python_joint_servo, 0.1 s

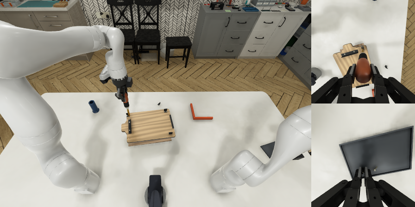R joints -56 38 21 120 -28 27 101, 187 -685 788, 0 1 -100, 4 -100 -1, 6. L joints 37 14 15 97 -4 69 -102, 421 160 1033, 1 0 -100, 99 -15 1, 34. Camera -84 -1 1581, 63 -1 -77, -1 -100 0
right.servo_j([-0.979, 0.655, 0.358, 2.093, -0.495, 0.479, 1.758])
right.gripper.move(0.006)
left.servo_j([0.642, 0.245, 0.258, 1.698, -0.066, 1.199, -1.786])
left.gripper.move(0.034)

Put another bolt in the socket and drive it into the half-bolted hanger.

right.gripper.move(0.000)
left.servo_j([0.642, 0.247, 0.257, 1.712, -0.066, 1.181, -1.785])
left.gripper.move(0.000)
